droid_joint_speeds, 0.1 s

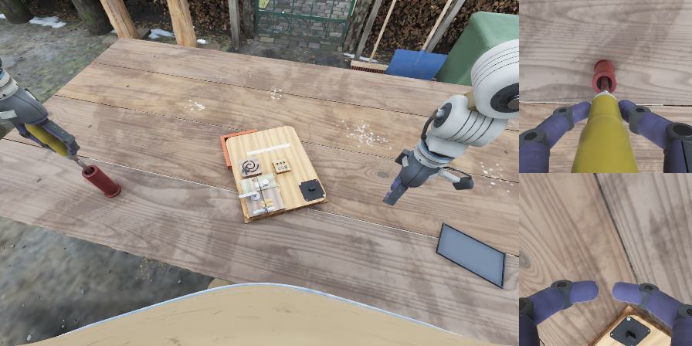R joints 104 48 -115 117 -73 0 17, 339 -319 117, -1 0 -100, -77 64 0, 11, tips 0 -14 130, 0 13 131. L joints 125 48 -135 86 -74 23 22, 408 448 204, -2 1 -100, 18 98 1, 22, tips 0 19 145, 0 -20 146. Torso joints 495. Base. Head 0 57. Camera 92 1 591, 54 0 -84, 0 -100 0

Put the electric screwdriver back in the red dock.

[0.00, 0.00, 0.00, 0.00, 0.00, 0.00, 0.00, 0.91, 0.000, 0.000, 0.000, 0.000, 0.000, 0.000, -0.30, 0.05, 0.01, -0.02, 0.23, -0.19, 0.03, 0.94, 0.000, 0.000, 0.000, 0.000, 0.000, 0.000, 0.000, 0.000, 0.000, 0.00, 0.00, 0.00]
